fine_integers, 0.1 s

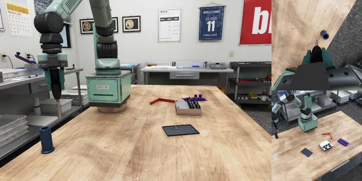R -38 -488 247, 0 -1 -100, -82 -57 1, 33. Camera 391 -1065 372, -21 95 -22, 98 21 -2
-3813,-48754,24683,27791,-14475,20,3314

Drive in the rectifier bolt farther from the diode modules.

478,-45171,24783,28411,-13409,74,6
